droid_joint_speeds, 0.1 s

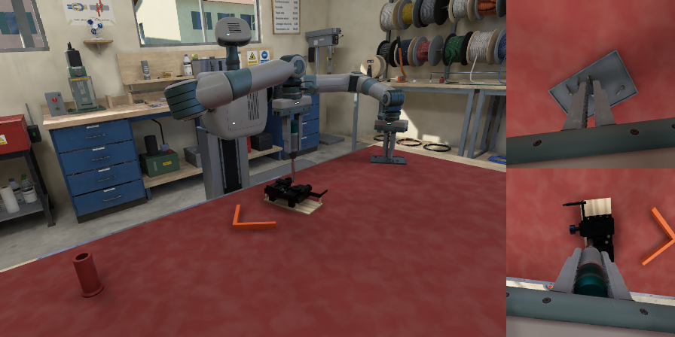R joints 95 27 -80 110 -81 100 -95, 530 -75 196, -1 0 -100, 0 -100 0, 34. L joints 85 74 -94 104 -93 82 -49, 528 504 30, 0 0 -100, -98 -19 0, 10. Torso joints 597. Base. Camera 1245 -705 481, -79 51 -35, 57 82 -7

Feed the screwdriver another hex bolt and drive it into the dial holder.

[-0.04, 0.00, -0.02, 0.01, -0.05, -0.03, 0.00, 1.00, -0.07, -0.01, -0.02, -0.02, -0.04, -0.08, 0.00, 0.92, 0.000, 0.000, 0.000, 0.00]
